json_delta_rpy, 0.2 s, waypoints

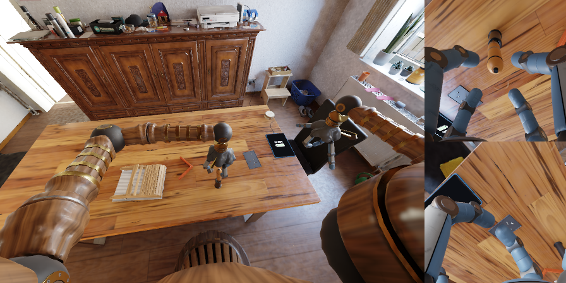R 518 -632 318, 1 -1 -100, -9 100 -1, 9, tips 0 -15 163, 146 0 158, 0 14 163, -146 0 158. L 493 -109 261, 0 0 -100, -17 98 0, 69, tips 0 45 179, 44 0 179, 0 -44 179, -45 0 179. Base. Camera 111 -15 991, 61 -9 -79, -14 -99 0

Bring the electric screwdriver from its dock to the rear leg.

{"right": {"position": {"x": 0.1, "y": 0.0, "z": -0.1}, "thumb": {"thumb_x": 0.0, "thumb_y": -0.1, "thumb_z": 0.0}, "index": {"index_x": 0.0, "index_y": 0.0, "index_z": 0.2}, "middle": {"middle_x": 0.0, "middle_y": 0.3, "middle_z": 0.2}, "ring": {"ring_x": 0.0, "ring_y": 0.0, "ring_z": 0.2}}, "left": {"position": {"x": 1.5, "y": -0.6, "z": -5.2}, "rotation": {"roll": 0.1, "pitch": 0.6, "yaw": 0.0}, "thumb": {"thumb_x": 0.0, "thumb_y": 0.1, "thumb_z": 0.7}, "index": {"index_x": 0.4, "index_y": 0.0, "index_z": 0.3}, "middle": {"middle_x": 0.0, "middle_y": -0.4, "middle_z": 0.1}, "ring": {"ring_x": 0.5, "ring_y": 0.0, "ring_z": 0.2}}, "base": {"forward": 0.0, "left": -0.1, "turn_left": 0.0}}
